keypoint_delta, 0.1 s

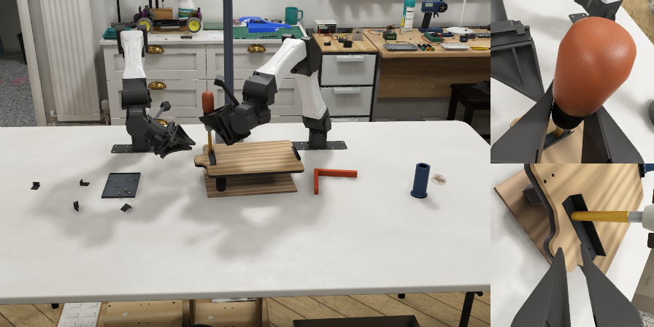R -159 715 1570, 82 58 2, 57 -81 -12, 17. L -112 629 1579, -77 46 45, 48 -6 87, 30. Camera 835, 0 44 90, 100 0 0

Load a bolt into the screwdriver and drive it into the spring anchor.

L500500500495501491505499509
